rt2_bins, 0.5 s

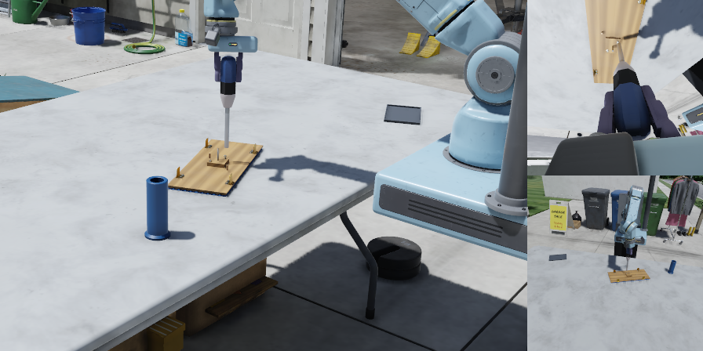R 645 83 209, -11 13 -98, -76 -65 0, 33. Base. Camera -469 1439 680, 55 -75 -37, -80 -60 4

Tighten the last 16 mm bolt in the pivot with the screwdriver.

0 128 131 116 128 128 128 255 128 128 128
